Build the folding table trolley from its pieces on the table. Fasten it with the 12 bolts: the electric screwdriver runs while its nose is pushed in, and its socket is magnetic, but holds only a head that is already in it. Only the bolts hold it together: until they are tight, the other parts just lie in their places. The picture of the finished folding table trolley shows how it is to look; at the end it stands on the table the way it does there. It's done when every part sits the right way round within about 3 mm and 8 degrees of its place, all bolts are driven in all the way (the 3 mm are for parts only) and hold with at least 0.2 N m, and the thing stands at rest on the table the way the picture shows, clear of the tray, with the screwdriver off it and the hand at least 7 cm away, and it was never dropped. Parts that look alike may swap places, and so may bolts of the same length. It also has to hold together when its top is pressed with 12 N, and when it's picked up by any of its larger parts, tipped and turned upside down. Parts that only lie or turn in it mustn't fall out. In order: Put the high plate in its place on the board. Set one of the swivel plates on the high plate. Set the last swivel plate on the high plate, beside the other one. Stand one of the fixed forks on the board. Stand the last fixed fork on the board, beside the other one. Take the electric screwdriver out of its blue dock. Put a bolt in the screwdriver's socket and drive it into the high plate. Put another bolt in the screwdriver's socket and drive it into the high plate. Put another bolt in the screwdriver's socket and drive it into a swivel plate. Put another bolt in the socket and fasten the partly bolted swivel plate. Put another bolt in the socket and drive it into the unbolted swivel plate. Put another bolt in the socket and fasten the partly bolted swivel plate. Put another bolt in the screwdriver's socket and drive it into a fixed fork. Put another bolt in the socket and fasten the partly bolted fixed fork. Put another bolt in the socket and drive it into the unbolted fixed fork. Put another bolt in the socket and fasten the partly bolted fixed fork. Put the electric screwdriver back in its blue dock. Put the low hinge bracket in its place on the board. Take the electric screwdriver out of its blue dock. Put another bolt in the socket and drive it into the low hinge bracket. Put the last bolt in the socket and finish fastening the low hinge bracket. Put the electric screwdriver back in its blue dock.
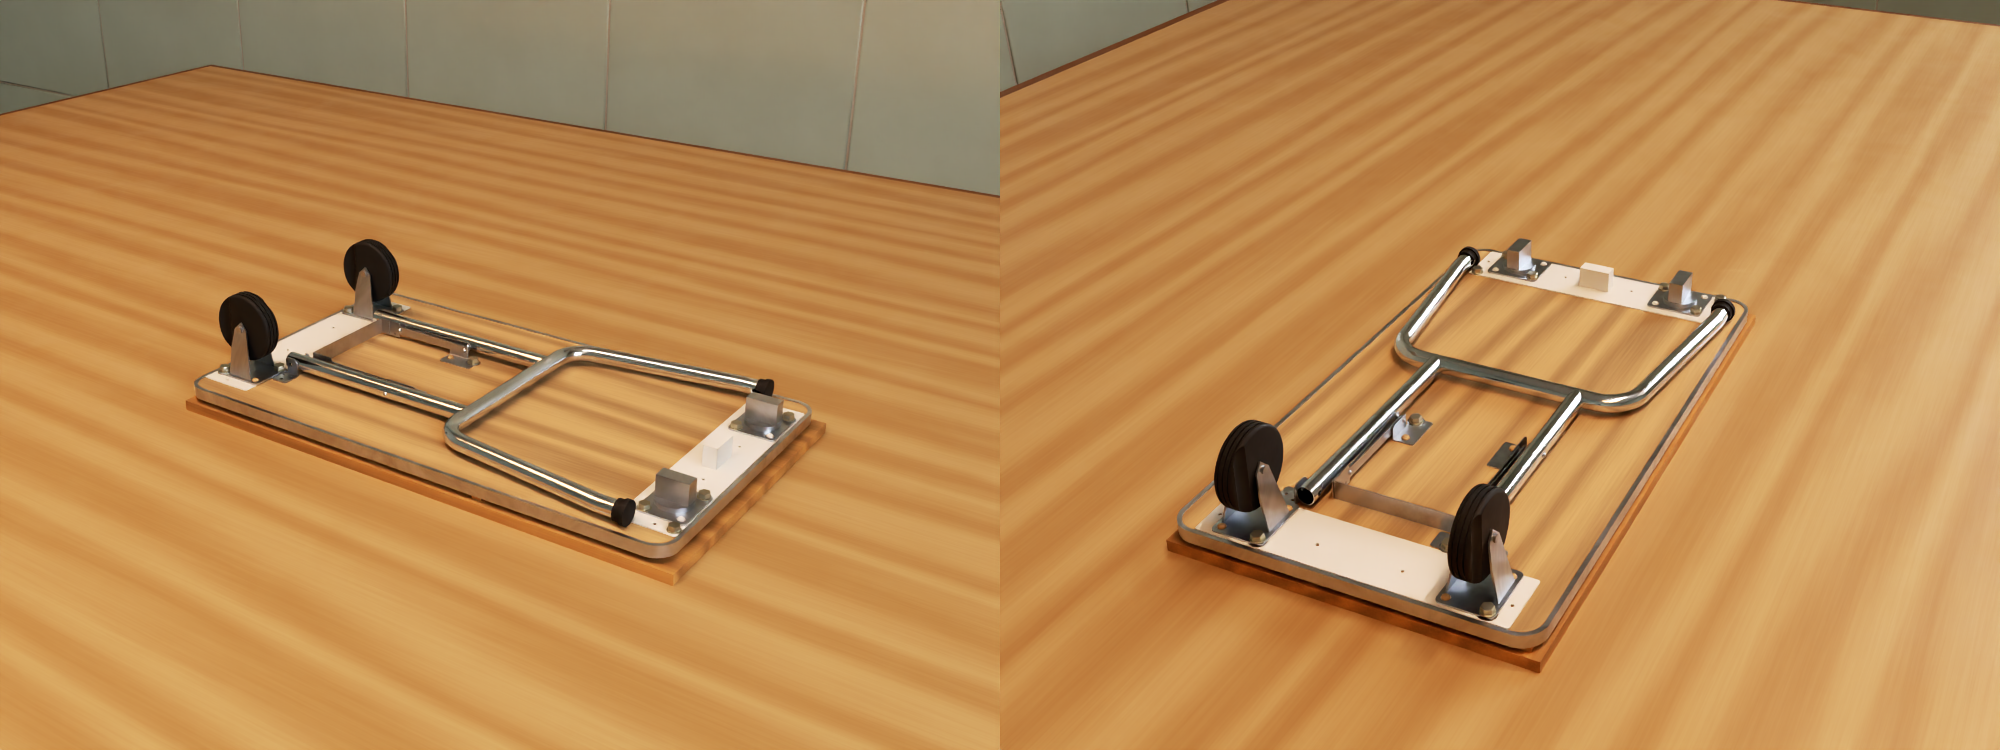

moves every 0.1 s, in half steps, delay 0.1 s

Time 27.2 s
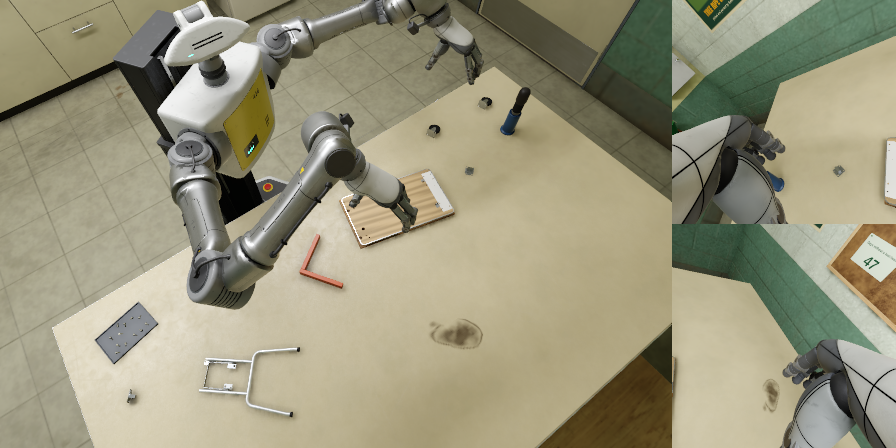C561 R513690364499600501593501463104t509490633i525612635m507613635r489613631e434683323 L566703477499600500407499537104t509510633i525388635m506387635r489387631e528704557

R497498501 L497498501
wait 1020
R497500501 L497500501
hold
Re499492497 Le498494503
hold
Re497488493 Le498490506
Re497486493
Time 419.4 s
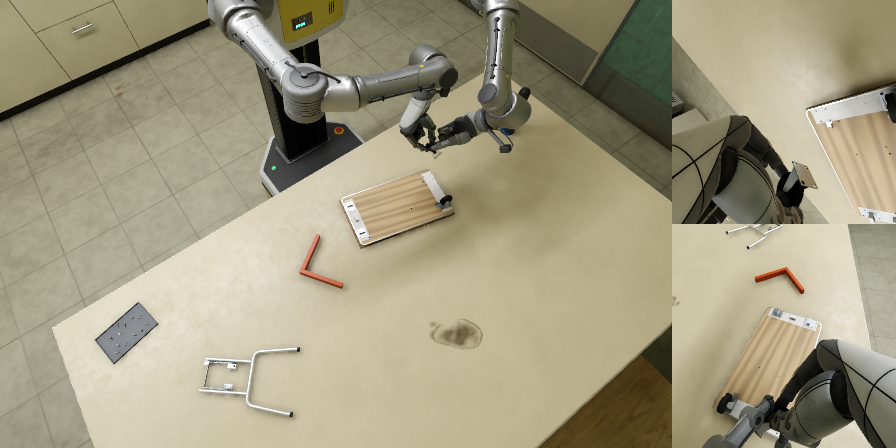C561 R552735442555581481419548466000t517542634i518561635m507548568r489546560e471670430 L557740443410538477488431429023t514477634i516424636m507452567r489453560e590666517

Rt504525489 Lt498509500i500490500m500502507r500501505
Rt504525489 Lt499507500m500502508r500501506
Lm500501507r500501506
Lm500499506r500501505
Lr500502504
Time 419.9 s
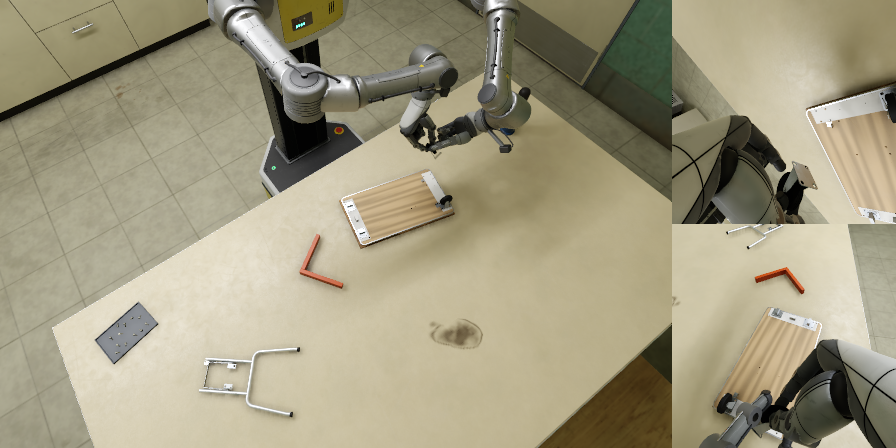C561 R552735442555581481419548466000t517542634i518561635m507548568r489546560e471670430 L557740443410538477488431429035t513485634i516414636m507454576r489454567e590666517

Lt500499500r500502503
Lt500499500m500500501
L503494502r500500501
L511492505
L521488508
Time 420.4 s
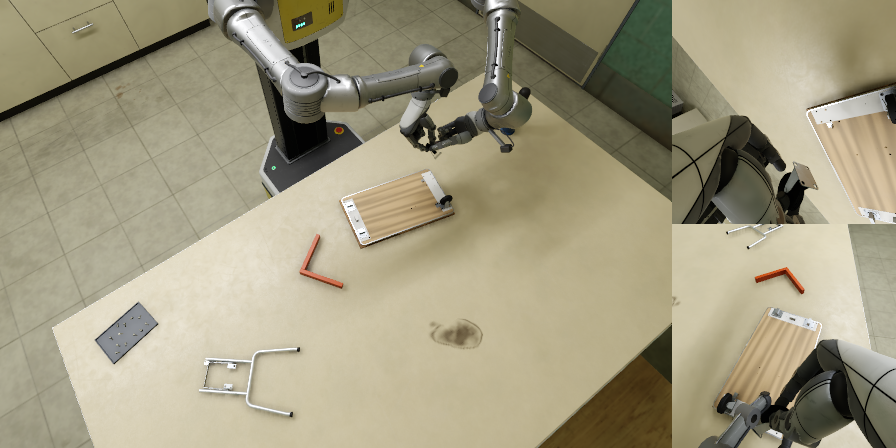C561 R552735442555581481419548466000t517542634i518561635m507548568r489546560e471670430 L558739443410538477488431429035t513485634i516414636m507453580r489457571e590665517

L527486510
L519488507
hold
hold
hold
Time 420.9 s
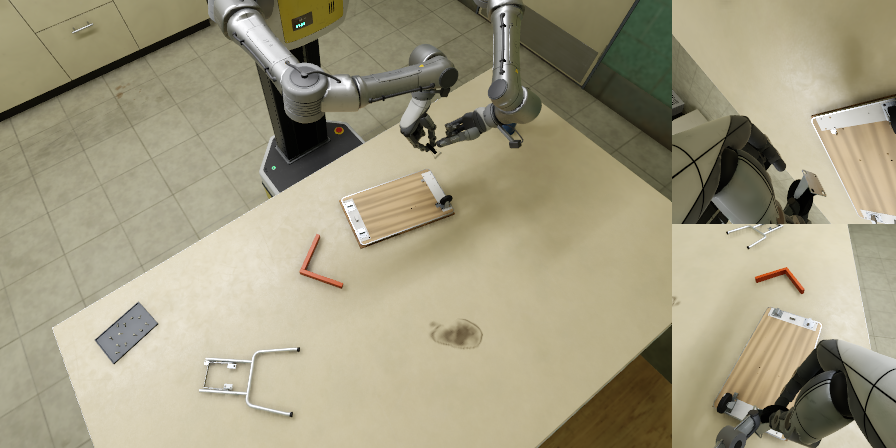C561 R552735442555581480419548466000t517542634i518561635m507548568r489546560e471670430 L563737444410538477488431429035t513485634i516414636m507453580r489456571e591665519

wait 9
Rt506525489
Rt506525489
Rt506525489
Rt506525489
Rt506525489
Rt506525489
Rt506525489
Rt506525489
Rt506525489
Rt506525489
Rt506525489
Rt506525489
Rt506525489
Rt506525489
Rt506525489
Rt506525489
Rt506525489
Rt506525489
Rt507525489
Rt507525489
Rt507525489
Rt507525489
Rt507525489
Rt507525489
Rt507525489
Rt507525489
Rt507525489
Rt507525489
Rt507525489
Rt507525489
Rt507525489
Rt507525489
Rt507525489
Rt507525489
Rt507525489
Rt508525489
Rt508525489
Rt508525489
Rt508525489
Rt508525489
Rt508525489
Rt508525489
Rt508525489
Rt508525489
Rt508525489
Rt508525489
Rt508525489
Rt508525489
Rt508525489
Rt508525489
Rt508525489
Rt508525489
Rt509525489
Rt509525489
Rt509525489
Rt509525489
Rt509525489
Rt509525489
Rt509525489
Rt509525489
Rt509525489
Rt509525489
Rt509525489
Rt509525489
Rt509525489
Rt509525489 L511490505
Rt509525489 L530482509
Rt509525489 L540478511e499494497
Rt509525489 L543478511
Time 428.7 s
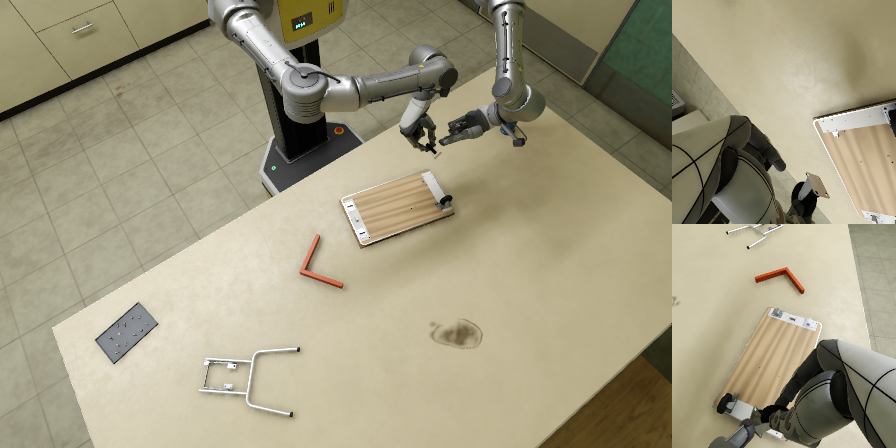C561 R552735442555581481419548466000t517542634i518561635m507548568r489546560e471670430 L566735445410538477488431429035t513485634i516414636m507453580r489456571e591664520

Rt510525489 L538480510
Rt510525489 L530484509
R497496501t510525489 L517486506
Rt510525489
Rt510525489 L498496503
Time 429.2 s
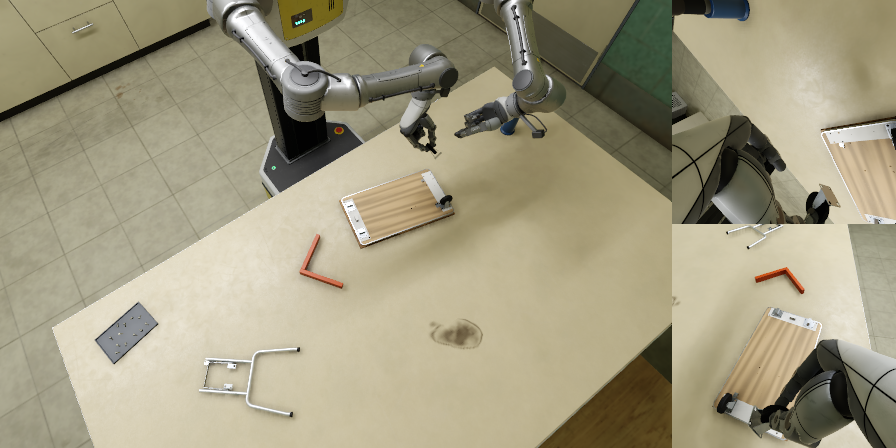C561 R552735442555581481419548466000t517542634i518561635m507548568r489546560e471669431 L576731447410538477489431429035t513485634i516414636m507453580r489456571e592662520

Rt510525489
Rt510525489
Rt510525489
Rt510525489
Rt510525489
Rt510525489
Rt510525489
Rt510525489
Rt510525489
Rt510525489
Rt510525489
Rt510525489
Rt511525489
Rt511525489
Rt511525489
Rt511525489
Rt511525489
Rt511525489
Rt511525489
Rt511525489
Rt511525489
Rt511525489
Rt511525489
Rt511525489
Rt511525489
Rt511525489
Rt511525489
Rt511525489
Rt511525489
Rt512525489
Rt512525489
Rt512525489
Rt512525489
Rt512525489
Rt512525489
Rt512525489
Rt512525489
Rt512525489
Rt512525489
Rt512525489
Rt512525489
Rt512525489
Rt512525489
R497494501t512525489 L497498505
R497478501t512525489 L508494521499500497500
R496456502t512525489 L521492542500500496500
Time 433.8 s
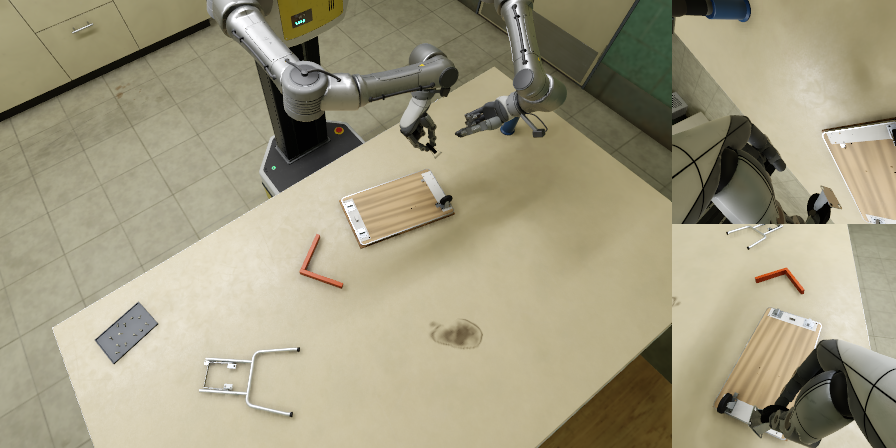C561 R552733442556581481419548466000t517542634i518561635m507548568r489546560e471668430 L577731449411539477488431429035t513485634i516414636m507453580r489456571e594662523

R498438503t512525489 L531488563500502493500
R499426502t512525489 L538486579500504488500
R498418499t512525489 L543486585502504482500
R497414501t512525489 L546486584501506479500e524460563
R496414500t512525489 L546484584502508478500
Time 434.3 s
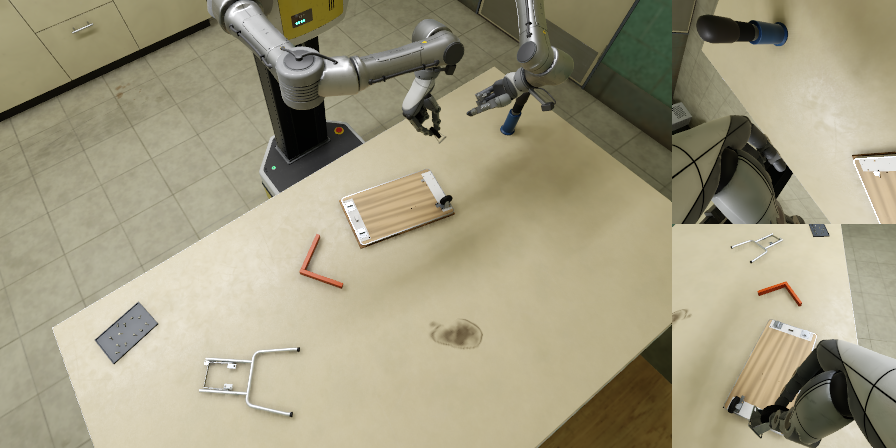C561 R552716442556581480419548466000t517542634i518561635m507548568r489546560e470659430 L587729467415548479479433429035t513485634i516414636m507453580r489456571e602655538

R496416500t512525489e498434506 L542482584503506476500
R497424501t512525489 L540484585503506476500
R497432501t512525489e498442511 L539486584502506478500
R497440501t512525489e497444512 L537488580502506482500
R497444501t512525489 L533486571502506485500
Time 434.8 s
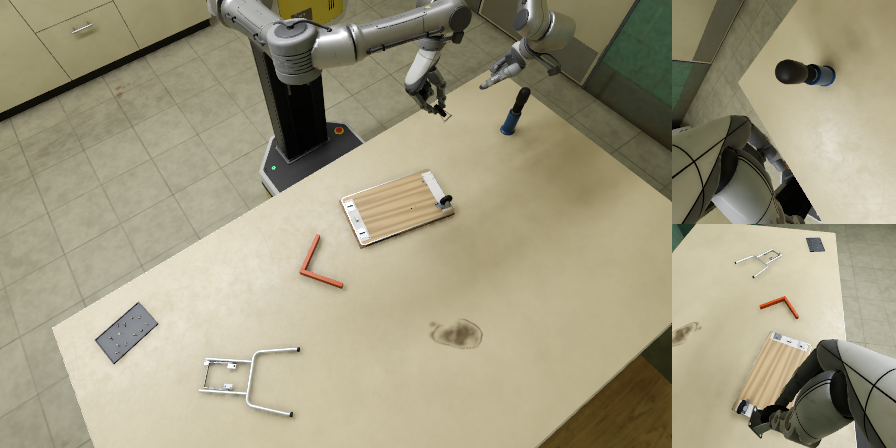C561 R552695442556581480419548466000t517542634i518561635m507548568r489546560e469643431 L600726490426565484462440430035t513485634i516414636m507453580r489456571e607643558

R497454501t512525489 L529488562503504488500
R498466499t512525489 L525490554501502491500
R498480499t512525489 L521492545502502494500
Rt512525489 L515494536
Rt512525489 L506496520
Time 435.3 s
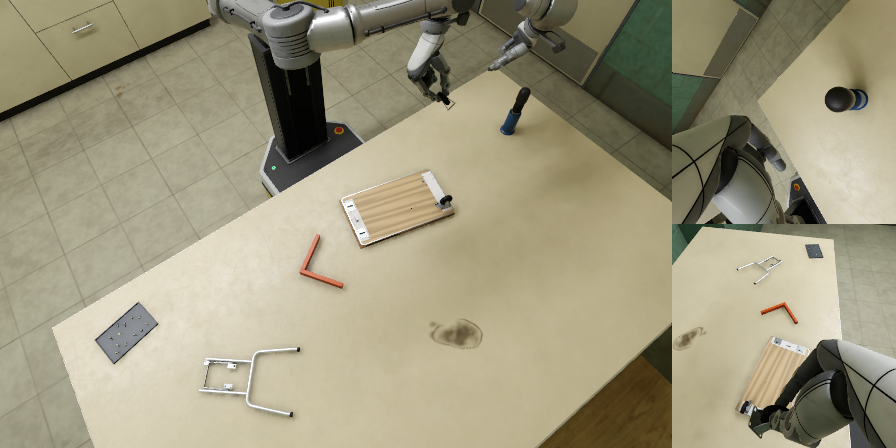C561 R552686442555581481419548466000t517542634i518561635m507548568r489546560e469635433 L608724505431572487455444431035t513485634i516414636m507453580r489456571e608640573

Rt512525489
Rt512524489 L497498501
Rt512524489
Rt512524489
Rt512524489
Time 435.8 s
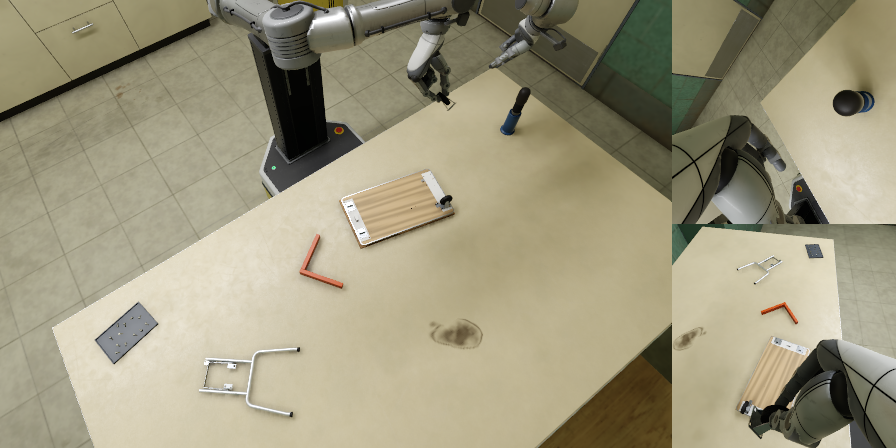C561 R552687442555581481419548466000t517543634i518562635m507548568r489546560e469635433 L609724507431572487455444430035t513485634i516414636m507453580r489456571e608639575

Rt512524489
Rt512524489
Rt512524489
Rt512524490
Rt512524490
Rt512524489
Rt512524489
Rt512524489
Rt512524489
Rt512524489
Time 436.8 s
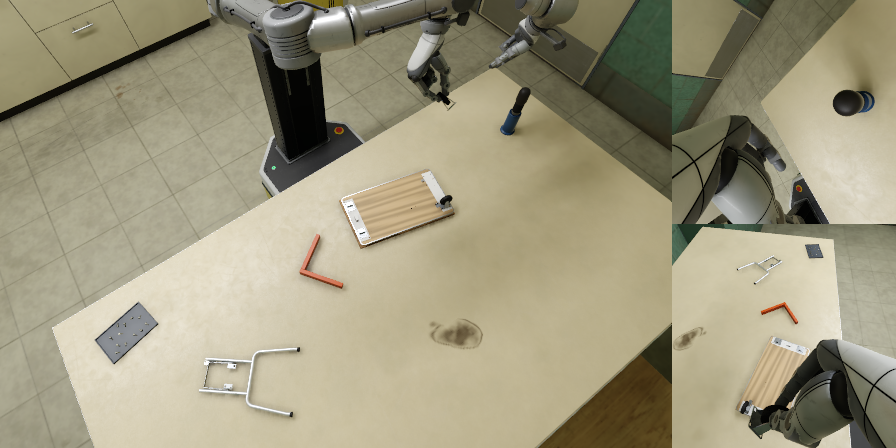C561 R552687442555581481419548466000t517543633i518562635m507548568r489546560e469635433 L609724507431572487455444430035t513485634i516414636m507453580r489456571e608639575

Rt512524489
Rt512524489
Rt512524490i505472487
Rt512524490
Rt512524489i505473487
Rt512525489
Rt512525489
Rt512525489
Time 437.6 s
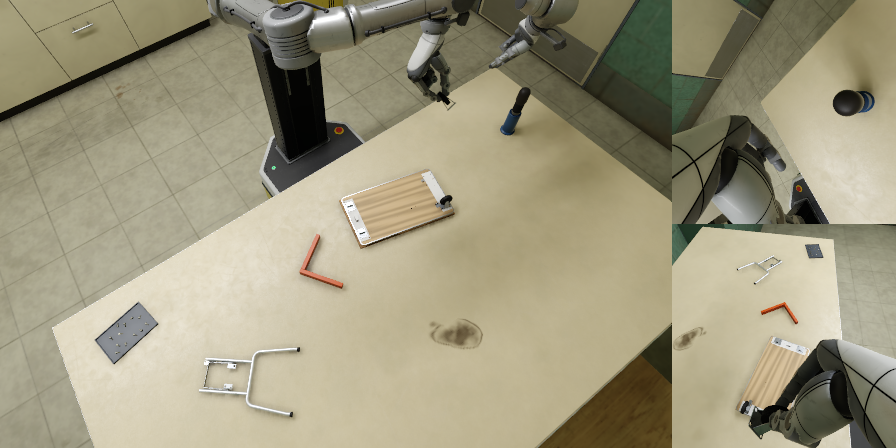C561 R552687442555581481419548466000t517542634i517561635m507548568r489546560e469635433 L609724507431572487455444430035t513485634i516414636m507453580r489456571e608639575

Rt512525489
Rt512524489
Rt512524489
Rt512524489
Rt512524489
Rt512524489
Rt512524489
Rt512524489
Rt512524489
Rt512524489
Rt512524489
Rt512524490
Rt512524490
Rt512524490 B502501500
Rt512524489 B510503500
Rt512525489 B522507500
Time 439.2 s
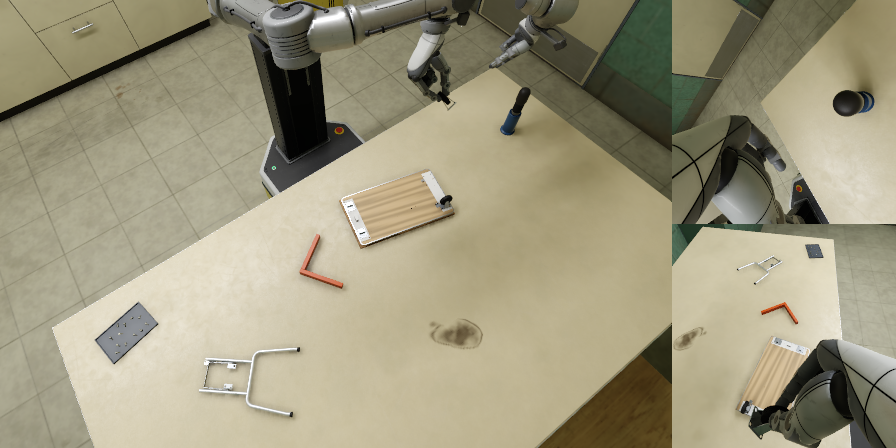C561 R553686442556581480419548466000t517542634i517561635m507548568r489546560e469635433 L609723506431572487455444430035t513485634i516414636m507453580r489456571e608639575

Rt512525489 L502502497500500500500 B531511500
Rt512524489 B535512500
Rt512524489 B534511500
Rt512524489 B526509500
Rt512524490 B514505500
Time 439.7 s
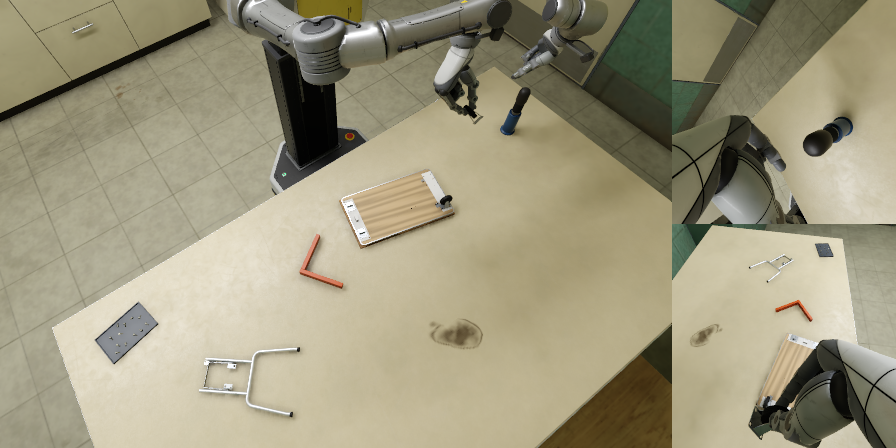C561 R568688430555581481419547466000t517542633i517561635m507548568r489546560e482635423 L625725495431571488455444430035t513485634i516414636m507453580r489456571e621640565

Rt512524490
Rt512524490
Rt512524489
Rt512525489
Rt512525489 L503504495
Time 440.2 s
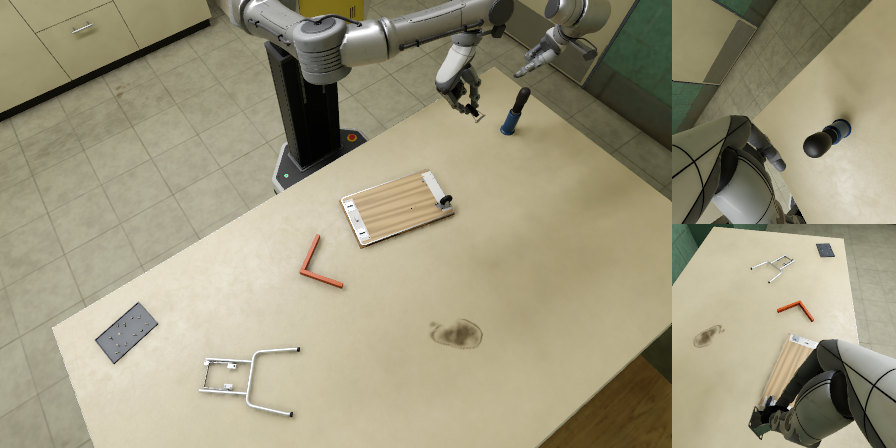C561 R568686430556581480419548466000t517542634i517561635m507548568r489546560e485635421 L625723495432572487454444431035t513485634i516414636m507453580r489456571e624639564

Rt512524490
Rt512524490
Rt512524490
Rt512524490
R497498501t512525489
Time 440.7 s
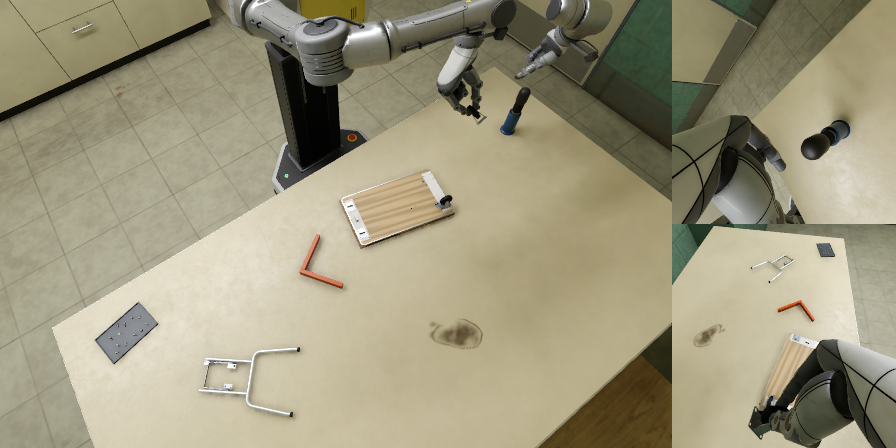C561 R569686430556581480419548466000t517542634i517561635m507548568r489546560e485635421 L625724495432572487455444430035t513485634i516414636m507453580r489456571e624639563

Rt512525489
Rt512524489
Rt512524490
Rt512524490
Rt511524490
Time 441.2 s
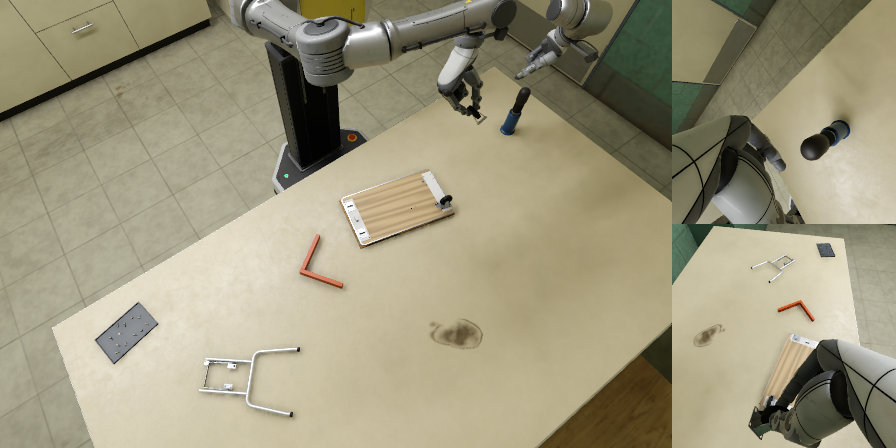C561 R569686430555581481419548466000t517542634i517561635m507548568r489546560e485635421 L626724494431572487455444430035t513485634i516414636m507453580r489456571e624639563

Rt511524490
Rt511524490
Rt511524490
Rt511525490
Rt511525490
Rt511524489
Rt512524489
Rt512524489
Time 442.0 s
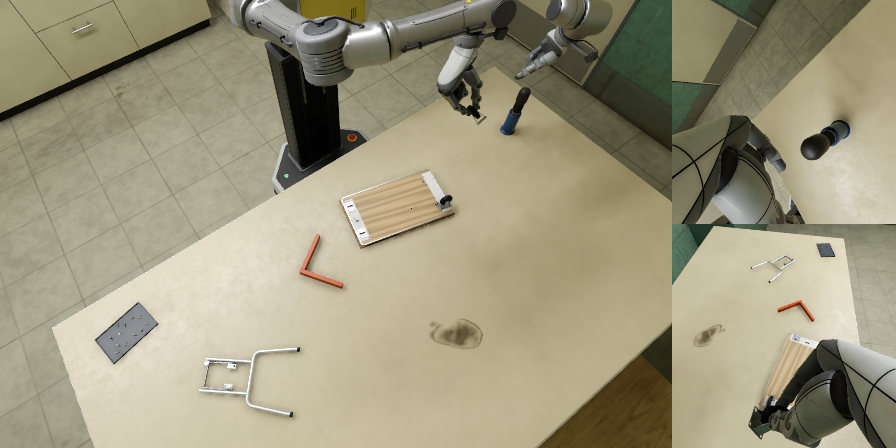C561 R569686430555581481419548466000t517542634i517561635m507548568r489546560e485635421 L625724494431572487455444430035t513485634i516414636m507453580r489456571e624639563

Rt511524490
Rt511524490
Rt511524490
Rt511524490
Rt511524490
Rt511524490
Rt511524490
Rt511524490
Rt511524490
Rt511524490
Rt511524490
Rt511524490
Rt511524490
Rt511524490
Rt511524490
Rt511524490
Rt511524490
Rt511524490
Rt511524490
Rt511524490
Rt511524490
Rt511524490
Rt511524490
Rt511524490
Rt511524490
Rt511524490
Rt511524490
R493514503503502499500t511524490
R490536505504506500500t511524490
R486558507513516501500t511524490
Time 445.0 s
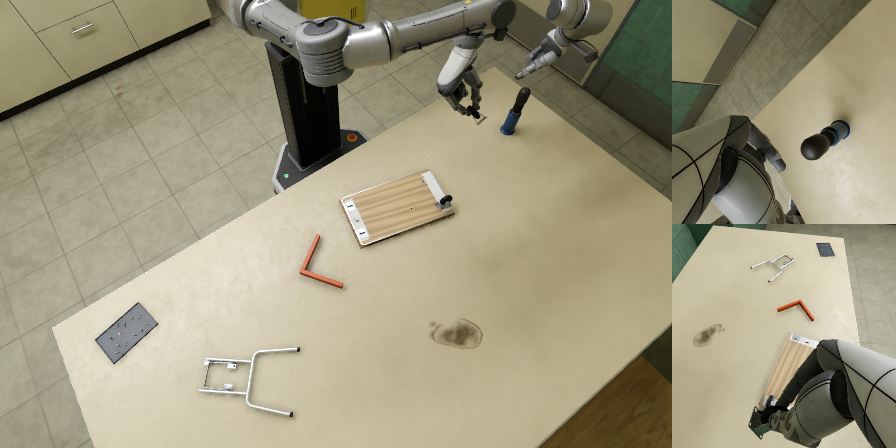C561 R569688430555581481419548467000t517542634i517561635m507548568r489546560e485636421 L625724494431572487455444430035t513485634i516414636m507453580r489456571e624639563

R484574514524526503500t511524490
R483582515535536505500t511524490
R480584516542544505500t511524490
R479584515544548505500t511524490
R478582512543548506500t511524490
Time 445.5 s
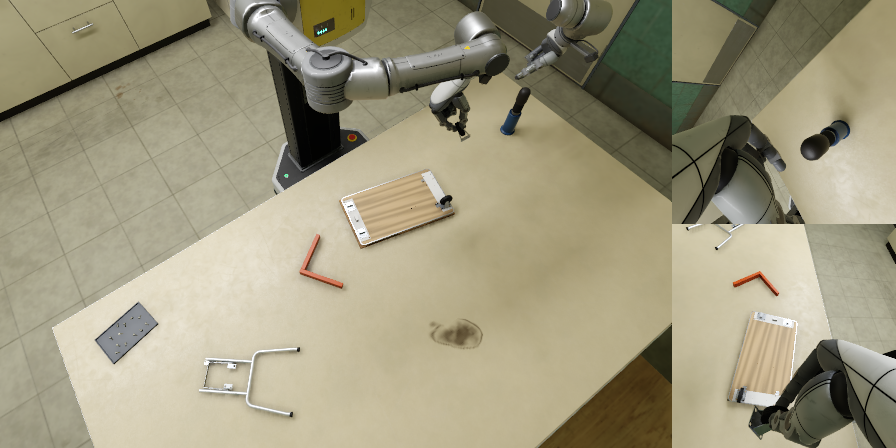C561 R565708434548587487413548503000t517542634i517561635m507548568r489546560e486652417 L626724494431572487455444430035t513485634i516414636m507453580r489456571e624639563

R480576513545548507500t511524490
R480572513546548506500t511524490
R481572511544548505500t511524490
R480572509544548505500t511524490
R480574509544548505500t511524490
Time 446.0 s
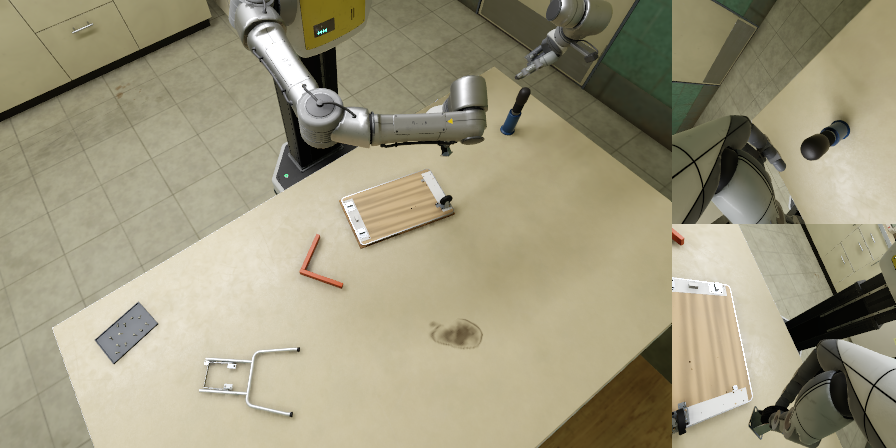C561 R560730438540592505425529559000t517542634i517561635m507548568r489546560e479677414 L626724494431572487455444430035t513485634i516414636m507453580r489456571e624639563

R480574509544548505500t511524490
R483574508542546505500t511524490
R484572506538542503500t511524490
R488570504529534502500t511524490
R492564502523526501500t511524490
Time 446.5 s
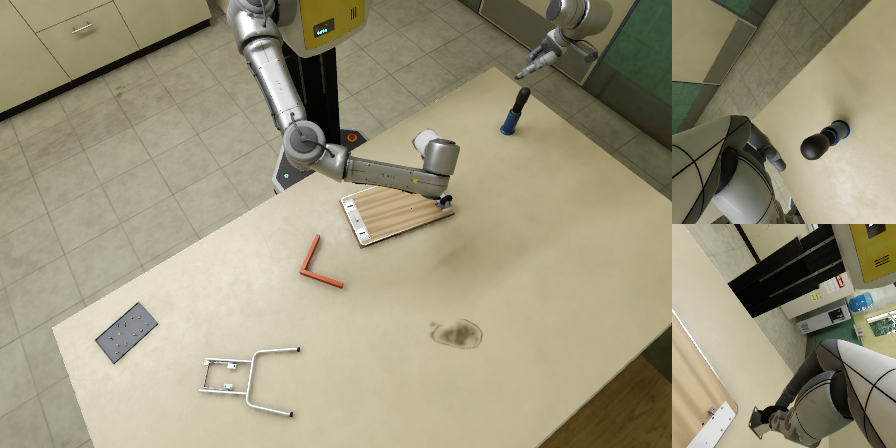C561 R556752441541588525461492592000t517542634i517561635m507548568r489546560e465705417 L625724494431572487455444430035t513485634i516414636m507453580r489456571e624639563

R496554502514516500500t511524490
R497544501t511524490
R499534502t511524490
R498524503t511524490
R496514502t511524490
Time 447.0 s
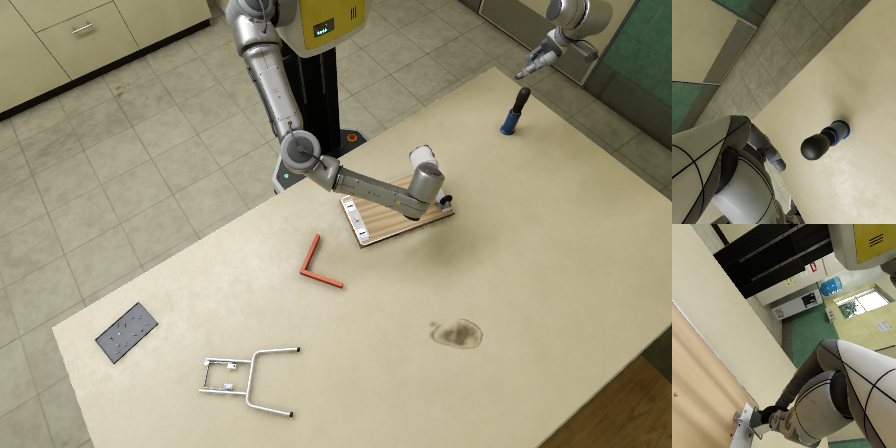C561 R556764442543585529470484594000t517542634i517561635m507548568r489546560e464712421 L626724494431572487455444430035t513485634i516414636m507453580r489456571e624639563

Rt511524490
Rt511524490
R497498501t511524490
Rt511524490
Rt511524490
Rt511524490
Rt511524490
Rt511524490
Rt511524490
Rt511524490
Rt511524490
Rt511524490
Rt511524490
Rt511524490
Rt511524490
Rt511524490
Rt511524490
Rt511524490
Rt511524490
Rt511524490
Rt511524490
Rt511524490
Rt511524490i506473486
Rt511524490
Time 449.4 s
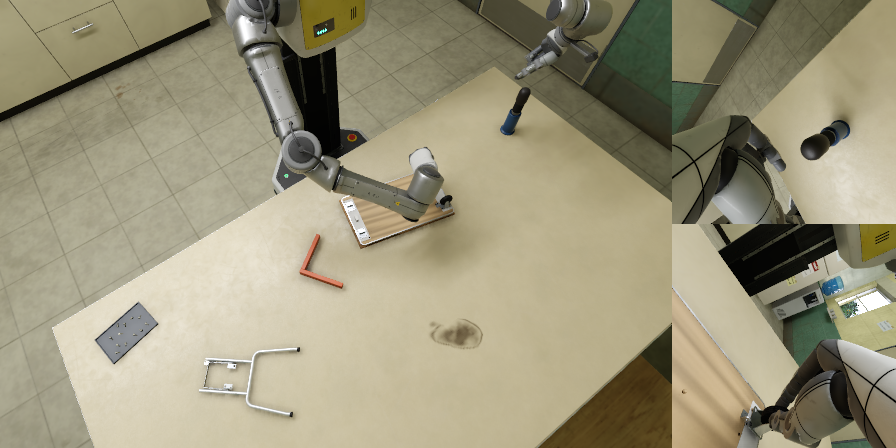C561 R555766442543586528470484594000t517542634i517561635m507548568r489546560e464713421 L625724494431572487455444430035t513485634i516414636m507453580r489456571e624639563

Rt511524490
Rt511524490
Rt511525490
Rt511525490
Rt511525489
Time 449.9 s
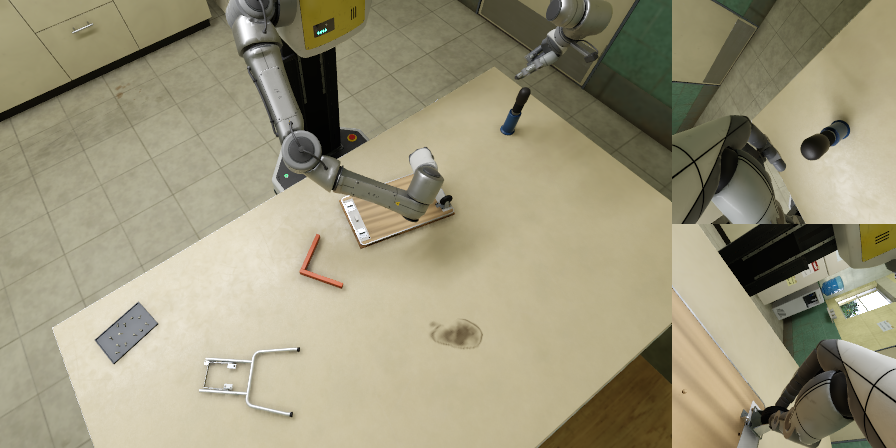C561 R555766442543586528470484594000t517541634i517560635m507548568r489546560e464713421 L625724494431572487455444430035t513485634i516414636m507453580r489456571e624639563

Rt511525489
Rt511525489
Rt511525489
Rt511525489
Rt511525489
Rt511525489
Rt511525489
Rt511525489
Rt511525489
Rt511525489
Rt511525489
Rt511525489
Rt511525489
Rt511525489
Rt511525489
Rt511525489i506474487
Rt511525489
Rt511525489
Rt511525489
Rt511525489
Rt511525489
Rt511525489
R497500501500498500500t511525489
R497502501500496500500t511525489
Rt511525489
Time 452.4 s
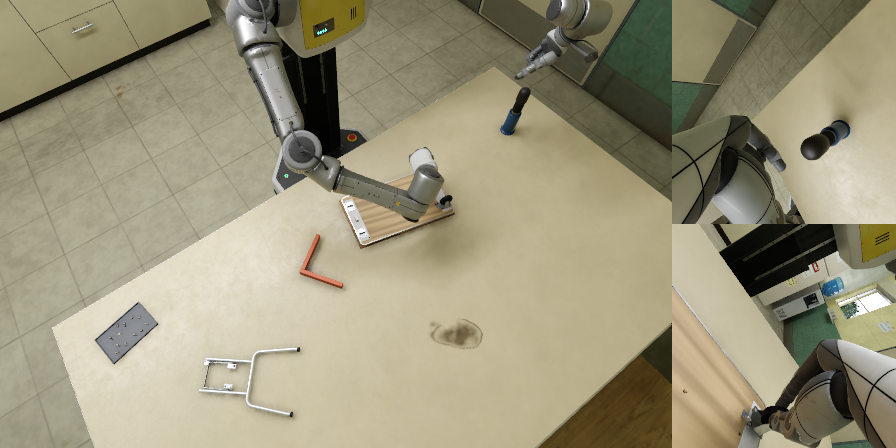C561 R555767442543586529469484594000t517542634i517560635m507548568r489546560e465713421 L625724494431572487455444430035t513485634i516414636m507453580r489456571e624639563

R497500501t511525489
Rt511525489
Rt511525489
Rt511525489
Rt511525489
R497500501t511525489
Rt511525489
Rt511525489
Rt511525489
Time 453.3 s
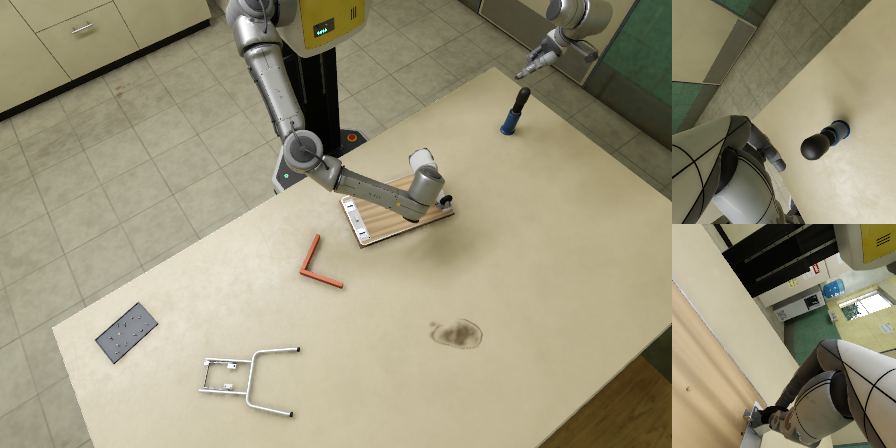C561 R555767442543586529468484594000t517542634i517560635m507548568r489546560e465713421 L625724494431572487455444430035t513485634i516414636m507453580r489456571e624639563

Rt511525489
Rt511525489
Rt511525489
Rt511525489
Rt511525489
Rt511525489
Rt511525489
Rt511525489
Rt511525489
Rt511525489
Rt511525489
Rt511525489
Rt511525489
Rt511525489
Rt511525489
Rt511525489
Rt510525489
Rt510525489
Rt510525489
Rt510525489i505474487
Rt510525489
Rt510525489
Rt511525489
Rt511525489
Rt511525489
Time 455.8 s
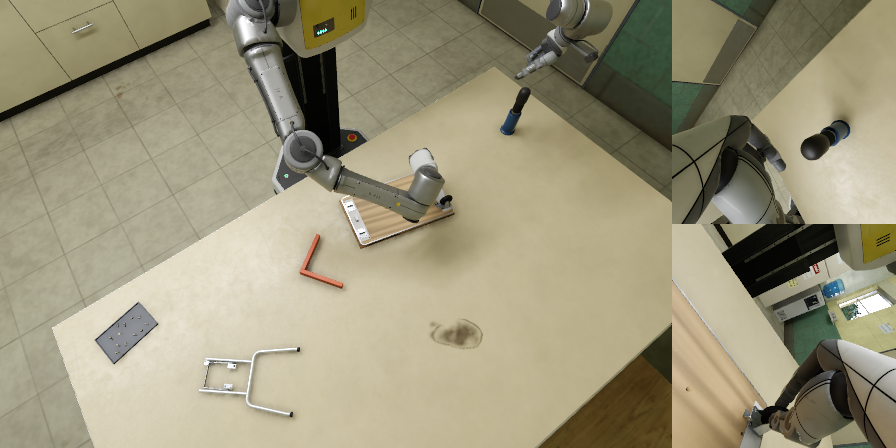C561 R555767442543586529468484594000t517542634i518560635m507548568r489546560e465713421 L625724494431572487455444430035t513485634i516414636m507453580r489456571e624639563

Rt511525489
Rt511525489
Rt511525489
Rt511525489
Rt511525489
Rt511525489
Rt511525489
Rt511525489
Rt506513496i502486495
Rt500501500i500499500
Rt500499500i500501500
hold
R497500501t500499499i500500499
hold
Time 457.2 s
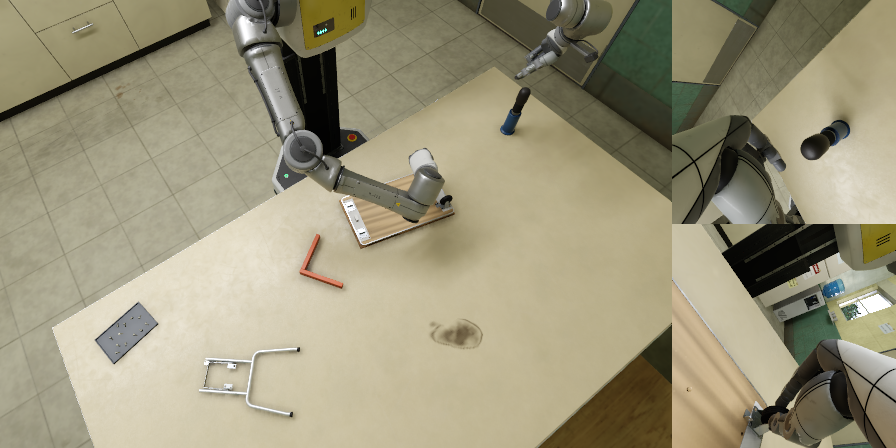C561 R555767441543586529468484594000t517540634i518563635m507548568r489546560e465713421 L625724494431572487455444430035t513485634i516414636m507453580r489456571e624639563

Rt499495500i499504500m500500501
Rt499490500i499508500m500499505r500498505
Ri499508500r500499506
Rt499496500i499504500m500499508r500499506
Ri499500500m500500507r500499506
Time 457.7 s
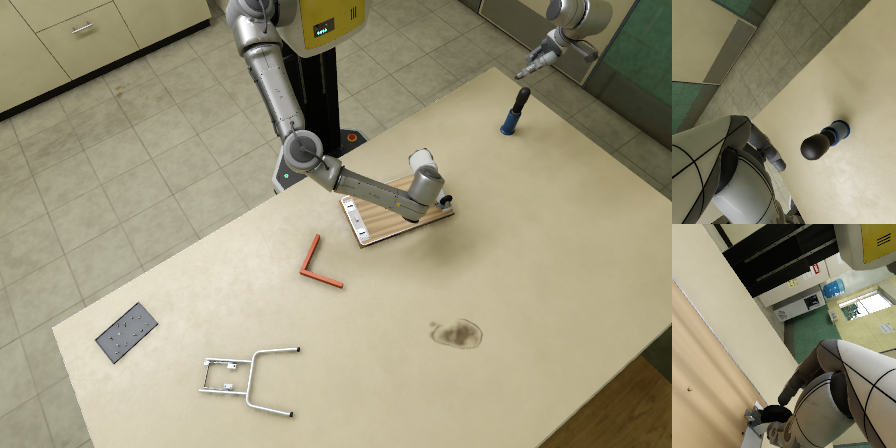C561 R555767441543586529468484594013t515531634i517571635m507547573r489545565e465713422 L625724494431572487455444430035t513485634i516414636m507453580r489456571e624639563

Rm500500506
Rr500499503
Rr500500502
R497496501
R496492500
R495486497
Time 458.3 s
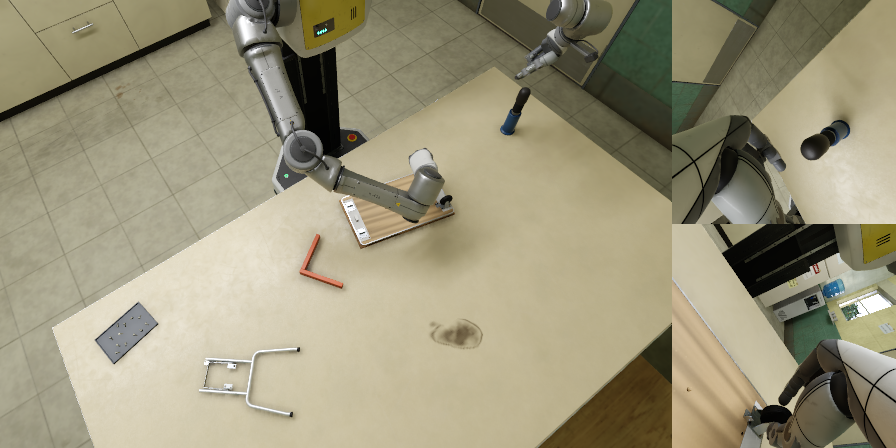C561 R555767441543586529468484594012t515531634i516570635m507547580r489544571e465713421 L625724494431572487455444430035t513485634i516414636m507453580r489456571e624639563

R495482497
R493476496
R493472493
R493478493
R494488498
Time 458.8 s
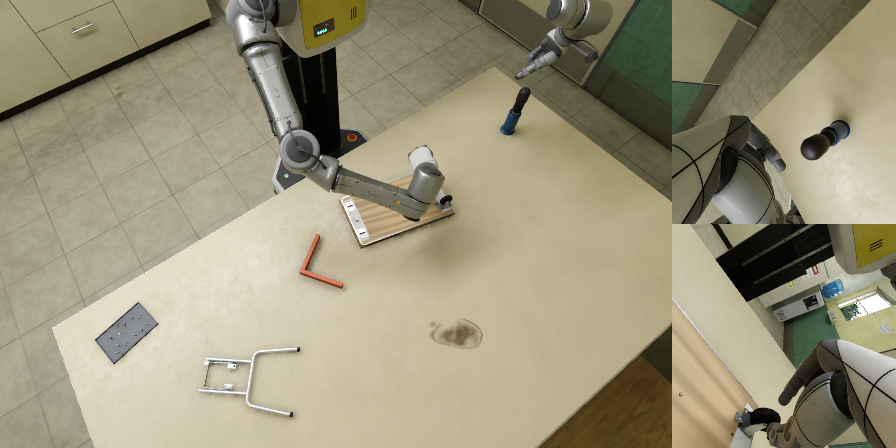C561 R554762440543586529468484594012t515531634i516570635m507547580r489544572e464711420 L625724494431572487455444430035t513485634i516414636m507453580r489456571e624639563

hold
hold
hold
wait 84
R496488500
R494476498
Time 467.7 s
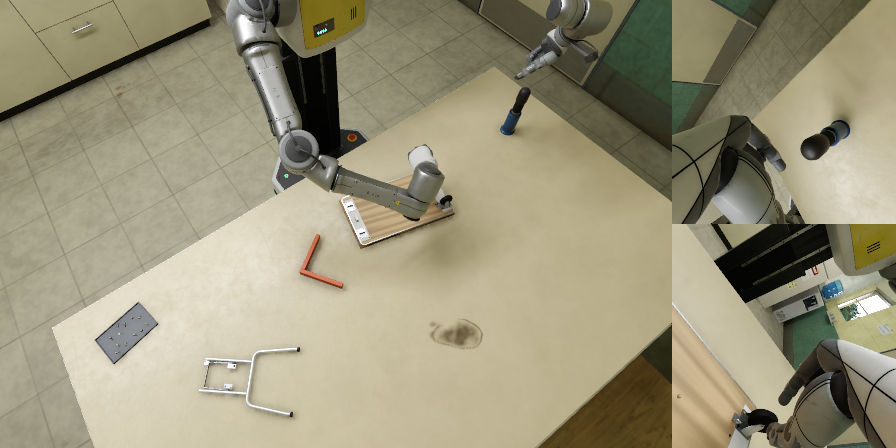C561 R554761440543586529468484594012t515531634i516570635m507547580r489544572e463710419 L625724494431572487455444430035t513485634i516414636m507453580r489456571e624639563

R495470497
R497470498
R497478501
hold
hold
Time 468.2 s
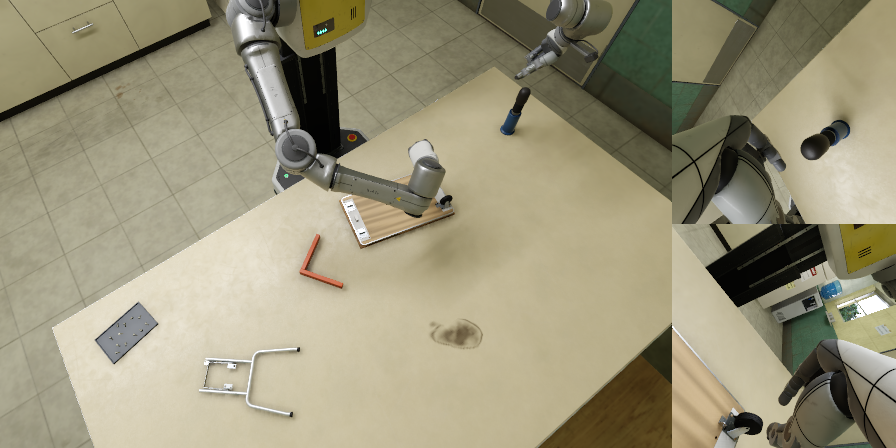C561 R553755439543586529468484594012t515531634i516570635m507547580r489544572e462707417 L625724494431572487455444430035t513485634i516414636m507453580r489456571e624639563

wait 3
Lt499507501i501490499m500498506r500500501
Lt496523499i503475495m498488523r499499513
Lt494542490i506458485m498453540r497475542
Lt495543483i508456479m498419529r497426545
Lt497529484m501420507r500405520
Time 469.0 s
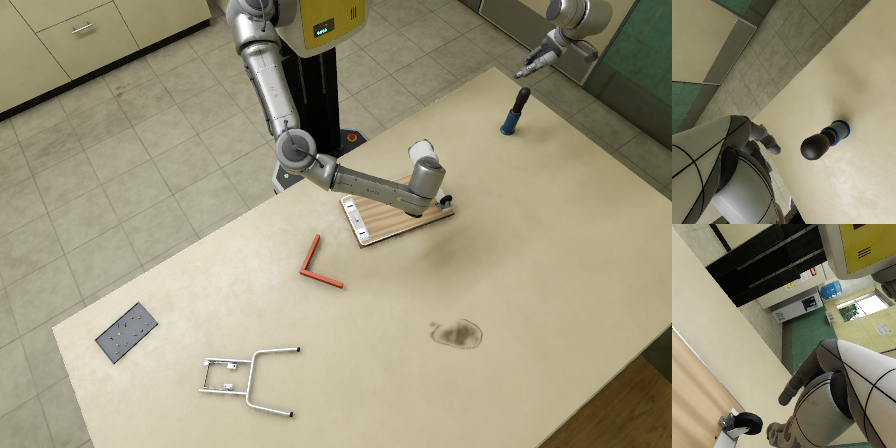C561 R553755439543586529468484594012t515531634i516570635m507547580r489544572e462707417 L625724494431572487455444430098t508517630i520380627m503426616r487446603e624639563

Lt499514489i503485489m503450491
Lm502480491
Lt500504496r501491494
hold
Rt500499501i500502501
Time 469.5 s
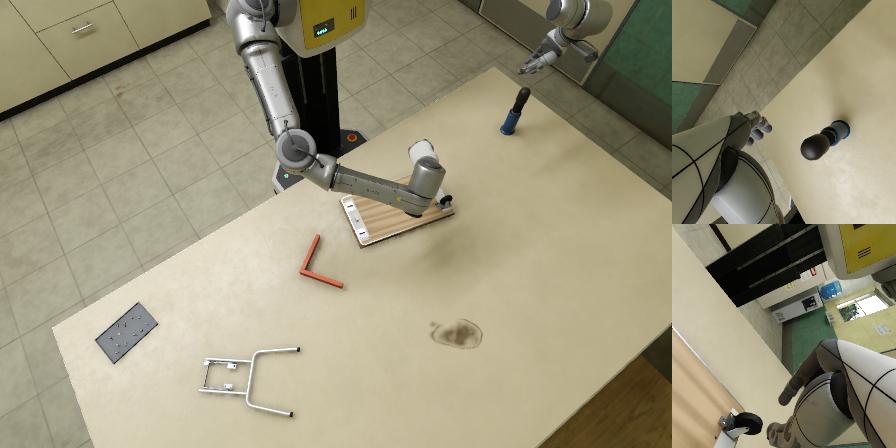C561 R554755439543586529468484594012t515531634i516570635m507547580r489544572e462707417 L625724494431572487455444430104t506539615i525357612m506357612r488358609e624639563

Rt498490502i499512502
Rt496476502i499525502 Lr500499500
Rt494466499i499535499
Rt496472498i501526498
Rt497481497i501516497
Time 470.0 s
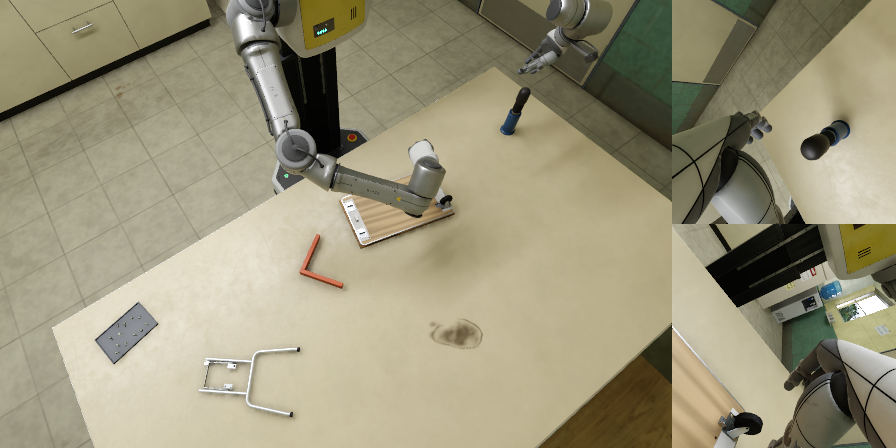C561 R554755439543586529468484594056t511503636i515602637m507547580r489544572e462707417 L625724494431572487455444430104t506539615i525357612m506357612r489356608e624639563

hold
hold
hold
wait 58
L497498501500502500500
L497506498500512500500
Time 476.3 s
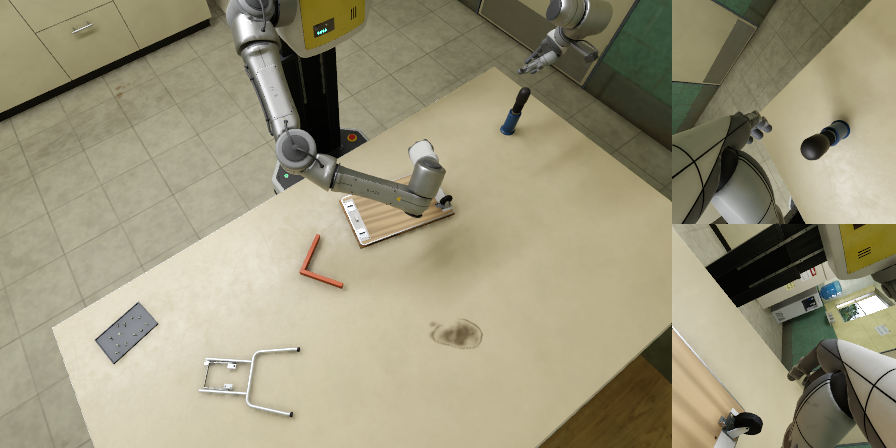C561 R554755439543586529468484594073t509490633i516612634m507547580r489544572e462707417 L625724494431572487455444431104t506539615i525357612m506357612r489356608e624639563

L499516494500526500500
L498520492500542500500
L496520491500554500500
L495518490500562500500
L492518490501564498500
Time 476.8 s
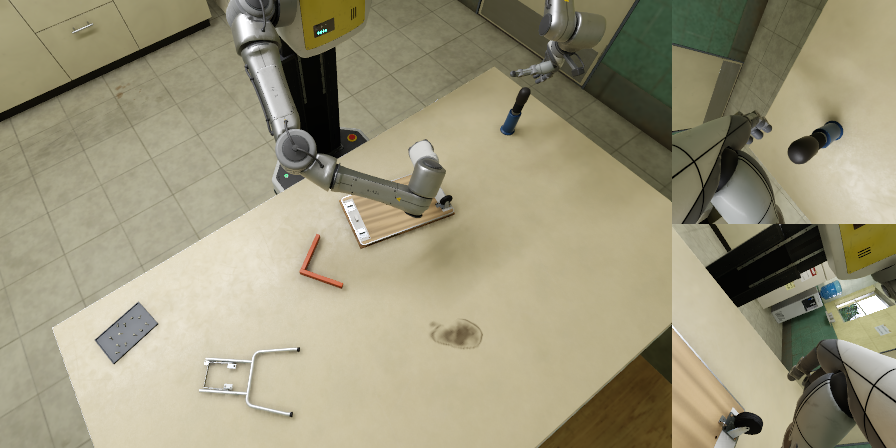C561 R554755439543586529468484594073t509490633i516612634m507547580r489544572e462707417 L626729493431571513433444451104t506539615i525357612m506357612r489356608e625643557

R497498501 L489518491501564498500e497510460
L491518492503566499500
L489516491503566499500
L488516492504564500500
L487516494506564499500
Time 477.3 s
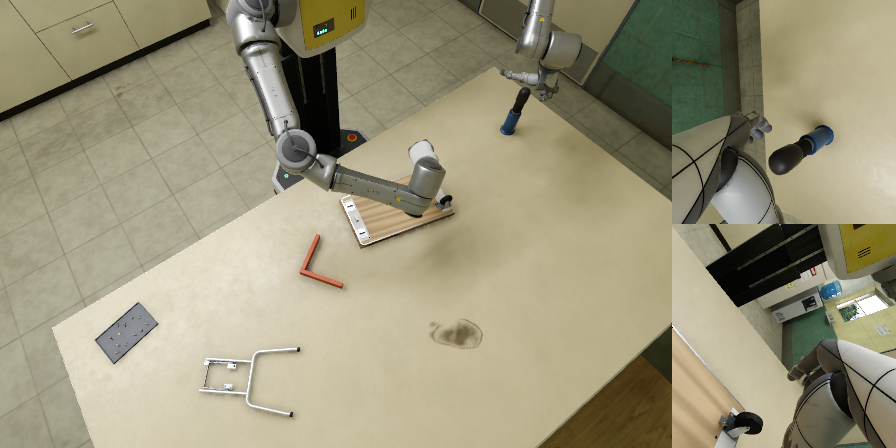C561 R554755439543586529468484594073t509490633i516612634m507547580r489544572e462707417 L625734492452570553417444498104t506539615i525357612m506357612r489356608e624646549

L487514494506564499500
L487514494507564497500e496504476
L489514495506564494500
L488512497506564494500
L486514500507564493500
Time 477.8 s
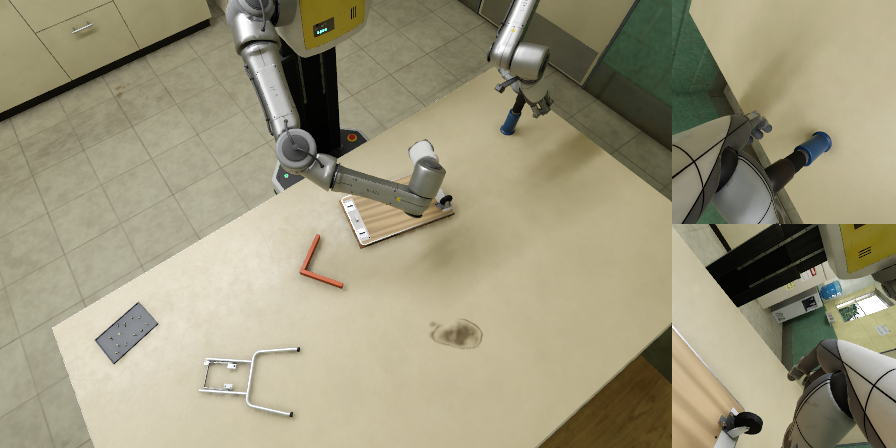C561 R554755439543586529468484593073t509490633i516612634m507547580r489544572e462707417 L624738491495566575429445544104t506539615i525357612m506357612r489356608e623647544

L487514501508564491500
L489514502506564490500e499508497
L489514502506562487500
L491514504507562485500
L490514505505562484500
